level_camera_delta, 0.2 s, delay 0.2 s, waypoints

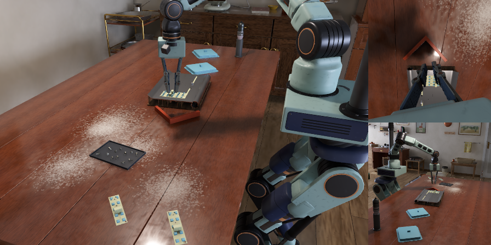R -47 443 1063, -1 100 0, -100 -1 -5, 18. Base. Camera 554, 0 49 87, 100 0 0

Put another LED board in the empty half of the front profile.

R508488363500454500500 B500500500
